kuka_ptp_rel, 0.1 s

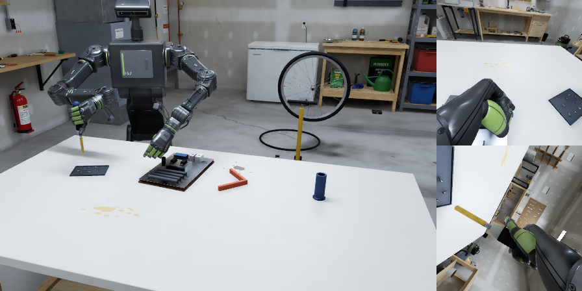R joints 60 26 -73 97 -12 -104 3, 583 -235 987, 24 -93 -27, 96 27 -8, 0, tips 65 97 77, 21 31 75, 5 28 63, -11 28 61, -27 38 70. L joints 75 30 -95 58 119 -31 13, 638 96 857, -17 -61 -77, -98 15 10, 0, tips 21 -44 80, 17 -47 124, 6 -44 74, -10 -40 66, -22 -38 60. Torso joints 423. Base. Camera 2141 322 1476, -93 5 -36, 5 100 0

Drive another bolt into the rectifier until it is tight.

R: PTP_REL {A1 -0.79, A2 -0.21, A3 -0.32, A4 -0.96, A5 -0.63, A6 0.82, A7 0.79}
R: GRIP(0.5)
